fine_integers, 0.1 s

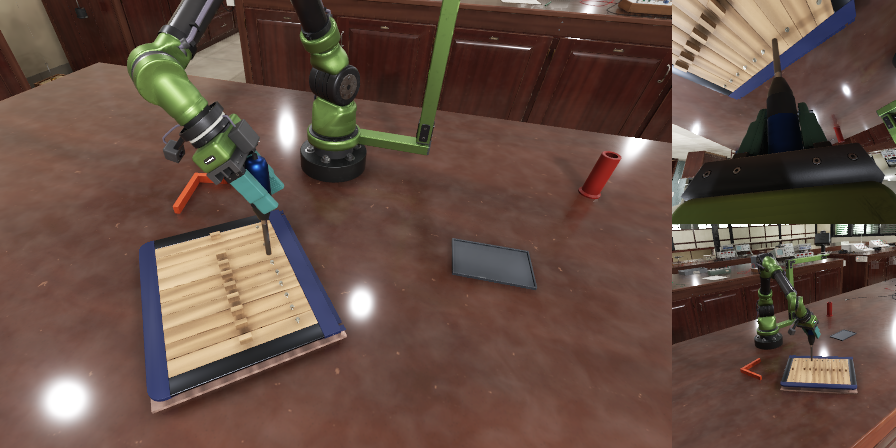R 372 6 165, -13 56 -82, -98 -22 1, 40. Camera 785 231 508, -72 -20 -66, -29 96 2
37221,631,16528,-20934,16816,6671,3996

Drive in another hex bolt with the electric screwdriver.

37098,652,16828,-21188,16569,6750,2998
